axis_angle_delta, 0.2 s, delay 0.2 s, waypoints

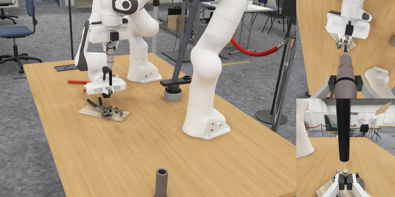R 383 51 872, 0 100 -1, 100 0 -1, 4. L 382 60 1096, 0 0 -100, -98 -18 0, 33. Camera 856 1509 1522, -39 -83 -41, -91 41 4

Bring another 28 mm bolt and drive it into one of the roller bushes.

right position: 0.0 0.0 0.0; rotation: -0.01 0.50 -0.86 0.1; gripper: 0.0
left position: 0.2 -0.1 -1.0; rotation: -0.26 -0.05 0.97 0.6; gripper: 0.0
